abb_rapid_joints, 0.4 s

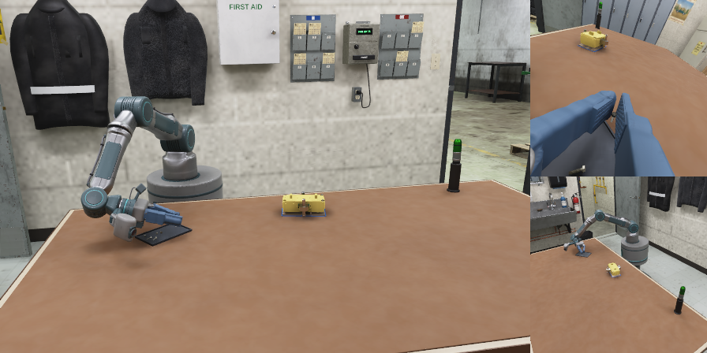R joints -10 60 73 67 90 44, 589 336 53, -43 86 -28, 90 45 1, 6. Torso joints 17. Base. Camera 1639 1038 550, -89 -35 -28, -36 93 -2
MoveAbsJ [-10.5,59.7,73.4,67.3,89.6,43.8], vmax, fine, tool0;
g_MoveTo 6.0;
Set_torso [16.9];
Set_base [0.0,0.0,0.0];

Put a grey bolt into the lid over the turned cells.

MoveAbsJ [-18.2,57.8,76.9,66.7,91.8,40.2], vmax, fine, tool0;
g_MoveTo 0.0;
Set_base [0.0,-0.1,0.0];
